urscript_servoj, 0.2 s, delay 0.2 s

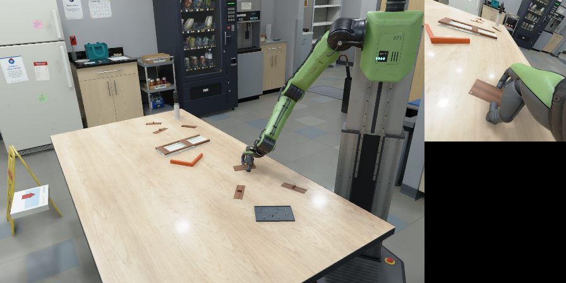R joints -26 35 70 -72 155, 111 -557 -3, 12 -25 -96, -79 -61 6, 20, tips 17 23 106, 17 71 107, 6 45 65, -10 42 57. Torso joints 860. Base. Camera 1483 -73 778, -83 -40 -40, -42 91 -4
servoj([-0.4456, 0.6022, 1.2182, -1.2537, 2.7048])
rq_move(202)
set_thumb([0.017, 0.023, 0.106])
set_index([0.017, 0.071, 0.107])
set_middle([0.006, 0.045, 0.065])
set_ring([-0.010, 0.042, 0.057])
set_torso([0.860])
set_base([0.000, 0.000, 0.0000])

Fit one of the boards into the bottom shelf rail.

servoj([-0.4539, 0.6080, 1.2325, -1.2637, 2.7077])
rq_move(241)
set_thumb([0.017, 0.027, 0.105])
set_index([0.018, 0.067, 0.106])
set_base([0.000, 0.000, -0.0001])
